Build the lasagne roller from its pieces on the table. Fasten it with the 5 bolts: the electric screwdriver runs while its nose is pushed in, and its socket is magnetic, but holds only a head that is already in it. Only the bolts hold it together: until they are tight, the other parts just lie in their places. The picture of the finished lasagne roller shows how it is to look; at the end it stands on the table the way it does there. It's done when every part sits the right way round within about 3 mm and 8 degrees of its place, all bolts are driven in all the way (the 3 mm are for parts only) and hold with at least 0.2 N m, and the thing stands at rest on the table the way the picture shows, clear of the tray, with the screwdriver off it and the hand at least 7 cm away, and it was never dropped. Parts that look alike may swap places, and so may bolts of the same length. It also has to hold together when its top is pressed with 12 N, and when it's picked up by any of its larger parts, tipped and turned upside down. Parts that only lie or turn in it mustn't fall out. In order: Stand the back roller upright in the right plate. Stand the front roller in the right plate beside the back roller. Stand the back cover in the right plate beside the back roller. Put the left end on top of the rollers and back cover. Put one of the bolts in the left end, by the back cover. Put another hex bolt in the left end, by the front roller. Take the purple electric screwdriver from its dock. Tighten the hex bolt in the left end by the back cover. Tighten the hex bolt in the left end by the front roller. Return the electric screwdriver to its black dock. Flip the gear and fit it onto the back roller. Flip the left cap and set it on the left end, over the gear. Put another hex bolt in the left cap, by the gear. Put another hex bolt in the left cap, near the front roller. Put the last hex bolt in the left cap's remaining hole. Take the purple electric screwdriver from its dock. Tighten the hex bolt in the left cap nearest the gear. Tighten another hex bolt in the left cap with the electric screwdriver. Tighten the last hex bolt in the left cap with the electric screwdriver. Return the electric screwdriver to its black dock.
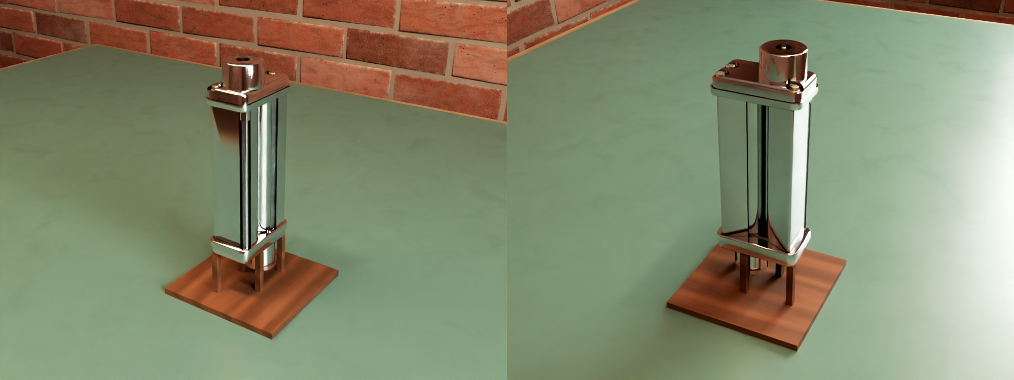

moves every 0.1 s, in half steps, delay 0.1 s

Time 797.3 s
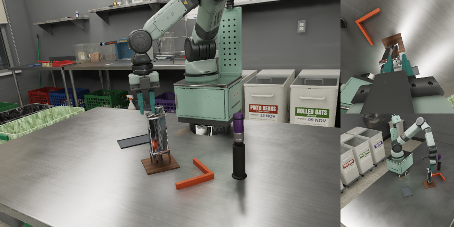C517 R475565472500600499401500483024e542465496

R503502503476500496500
R501500503471500496500
R499500502474500495500
R499502502480500496497
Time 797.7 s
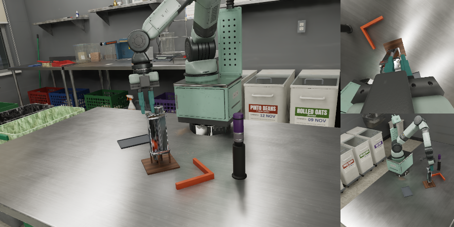C517 R476565472503599483401500483021e537459501

R499504502487500499500
R502506501494500499497
R503508499
R501508498
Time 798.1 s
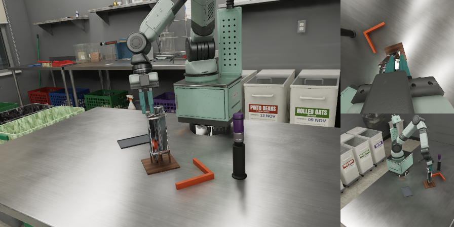C517 R476566473504596473401500483015e532456504

hold
hold
R500500500498500499497
R500500500498500499508
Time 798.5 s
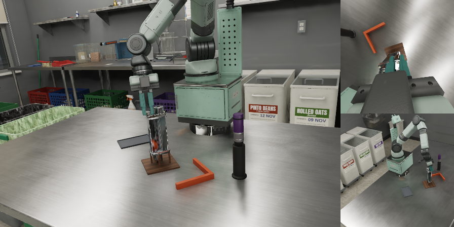C517 R476567472505596473401500483015e532456503

R500500500500500500497
hold
hold
R500500500500500500497
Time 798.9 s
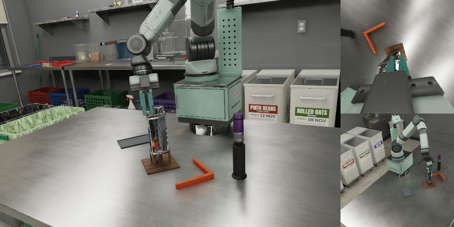C517 R476567472505596473401500483008e532456503

hold
hold
hold
R500500500508500501500
